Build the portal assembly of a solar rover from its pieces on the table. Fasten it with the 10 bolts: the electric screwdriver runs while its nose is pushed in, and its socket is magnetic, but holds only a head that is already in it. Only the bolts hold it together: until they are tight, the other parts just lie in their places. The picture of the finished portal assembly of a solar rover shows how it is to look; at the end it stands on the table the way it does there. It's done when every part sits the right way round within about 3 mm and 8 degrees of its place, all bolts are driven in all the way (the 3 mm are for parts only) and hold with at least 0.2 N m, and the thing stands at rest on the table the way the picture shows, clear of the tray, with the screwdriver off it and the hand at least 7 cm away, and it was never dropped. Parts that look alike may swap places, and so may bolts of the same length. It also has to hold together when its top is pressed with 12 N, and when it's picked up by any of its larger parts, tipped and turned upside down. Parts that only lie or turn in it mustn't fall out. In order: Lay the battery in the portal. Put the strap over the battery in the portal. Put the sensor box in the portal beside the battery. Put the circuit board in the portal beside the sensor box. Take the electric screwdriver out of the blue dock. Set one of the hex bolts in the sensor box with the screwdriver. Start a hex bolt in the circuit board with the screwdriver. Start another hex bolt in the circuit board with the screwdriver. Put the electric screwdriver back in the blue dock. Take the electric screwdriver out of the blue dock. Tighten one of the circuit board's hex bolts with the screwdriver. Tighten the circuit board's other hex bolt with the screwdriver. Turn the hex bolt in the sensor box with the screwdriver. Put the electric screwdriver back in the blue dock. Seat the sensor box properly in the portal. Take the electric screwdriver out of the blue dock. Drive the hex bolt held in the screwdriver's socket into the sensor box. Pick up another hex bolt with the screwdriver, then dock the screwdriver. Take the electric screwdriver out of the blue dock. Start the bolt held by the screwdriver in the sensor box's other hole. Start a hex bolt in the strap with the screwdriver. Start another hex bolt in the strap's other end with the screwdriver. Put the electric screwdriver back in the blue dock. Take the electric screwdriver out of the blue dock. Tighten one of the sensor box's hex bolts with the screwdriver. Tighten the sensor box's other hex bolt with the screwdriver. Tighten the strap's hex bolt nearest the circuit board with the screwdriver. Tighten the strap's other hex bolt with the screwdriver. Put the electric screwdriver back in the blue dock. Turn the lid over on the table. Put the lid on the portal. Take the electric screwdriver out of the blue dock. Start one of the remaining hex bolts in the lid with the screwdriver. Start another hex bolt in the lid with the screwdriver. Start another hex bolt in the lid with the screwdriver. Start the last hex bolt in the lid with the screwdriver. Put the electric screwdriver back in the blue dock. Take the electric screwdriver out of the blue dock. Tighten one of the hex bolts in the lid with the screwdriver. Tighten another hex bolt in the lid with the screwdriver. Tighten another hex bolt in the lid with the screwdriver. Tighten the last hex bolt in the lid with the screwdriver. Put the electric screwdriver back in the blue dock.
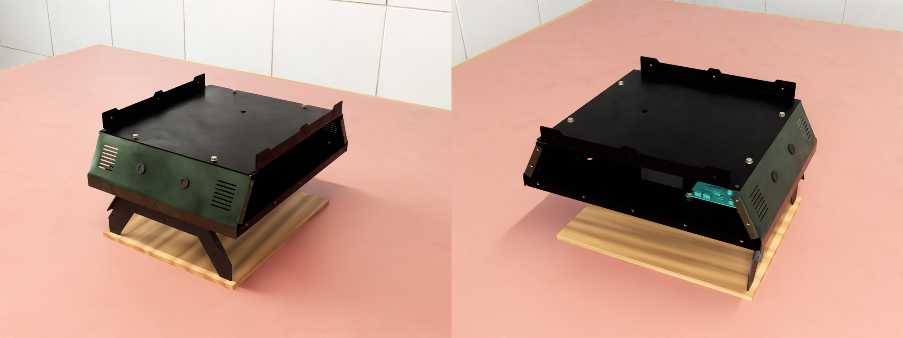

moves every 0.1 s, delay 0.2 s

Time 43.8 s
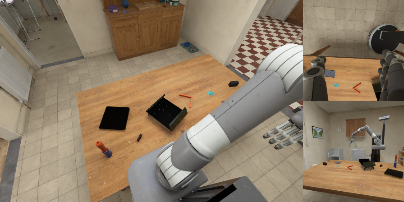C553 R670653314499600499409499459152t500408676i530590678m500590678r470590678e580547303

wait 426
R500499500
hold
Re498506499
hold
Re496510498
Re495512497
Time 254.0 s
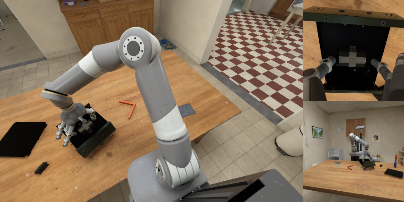C553 R404663332497600498437497423102t500436676i530622659m500562678r470624657e495550332

R486482481503498503500t500510500m500490500
R477493471506497506500t500510500m500489500
R471505463507496508500m500495500
R471511461507495509500t500506500m500496500
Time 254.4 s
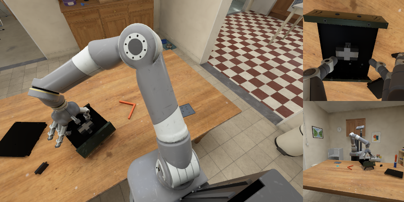C553 R400656326493600501438497421088t500443676i530621660m500554678r470624657e495547329

R472512461507494510500t500499500m500493500r500499501e481499485
R471512460507494510500t500503500i500499500m500487499r500495505
R469512460506495510500t500509499i500496503m500482497r500493506
R469512459506495511500t500502500i500505496m500504500r500501499
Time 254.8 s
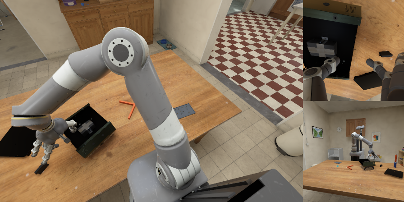C553 R386661309480597511445498417075t500448676i530621660m500546678r470624657e487546322

R471513460506494511500i500510491r500504496
R472513461506494511500i500510491e474506478
R472513462506495511500i500505496
R474513466505495509500i500504496
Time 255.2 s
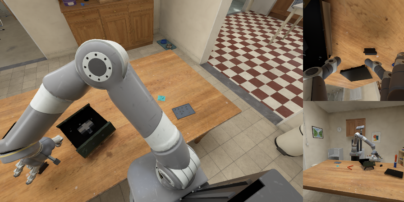C553 R372666292465592518452498412070t500451676i530621660m500545678r470623658e475547312

R478513473504496507500i500502498
R486518487502498505500
R492521497
R495519502
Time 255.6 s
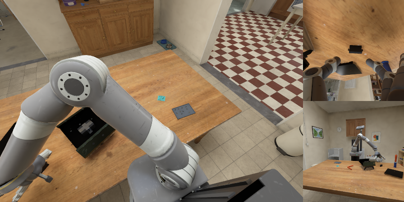C553 R361673278453586521457499410073t500450676i530625657m500547678r470625657e462553302

R497514502500499501500
R499508501
hold
hold
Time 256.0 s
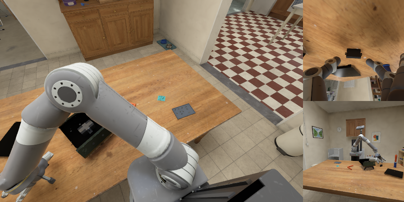C553 R360679279452585521458499409073t500450676i530625657m500547678r470624657e458556302

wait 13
R500501500
R496506501
R491511502
R489515503
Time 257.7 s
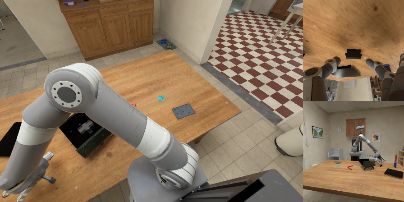C553 R359680279452585521458499409073t500450676i530625657m500547678r470624657e458557302

R490514502
R494511502
R496507503
hold
